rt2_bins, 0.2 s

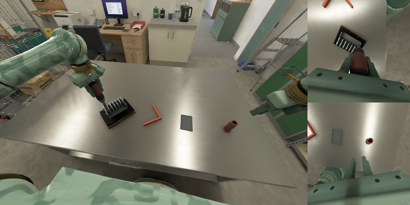R 436 -350 293, 19 7 -98, 35 -94 0, 20. L 441 344 282, 0 0 -100, -92 39 0, 37. Base. Head 10 50. Camera 137 14 626, 63 11 -77, 17 -98 0

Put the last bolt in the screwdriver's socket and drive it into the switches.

0 128 128 128 128 128 128 209 128 128 124 128 128 128 192 128 128 128 128 128
